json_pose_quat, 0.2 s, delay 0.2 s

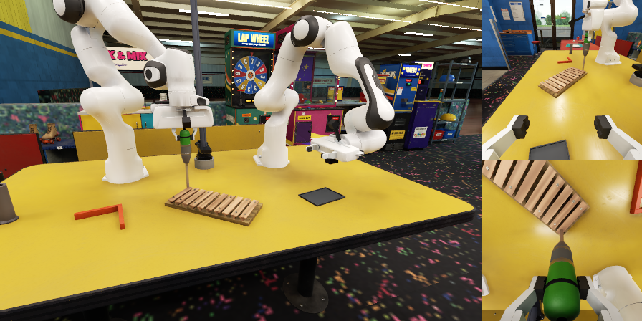R 307 -112 223, -1 0 -100, 0 -100 0, 36. L 450 339 172, 0 -99 -11, -100 0 0, 80. Camera 1155 -174 401, -91 29 -30, 30 95 1
{"right": {"position": [0.307, -0.112, 0.223], "rotation": [0.000, -1.000, -0.002, 0.003], "gripper": 0.036}, "left": {"position": [0.450, 0.339, 0.172], "rotation": [0.470, 0.526, -0.528, 0.472], "gripper": 0.080}}

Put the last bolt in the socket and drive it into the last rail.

{"right": {"position": [0.306, -0.112, 0.219], "rotation": [-0.001, -1.000, -0.002, 0.004], "gripper": 0.000}}
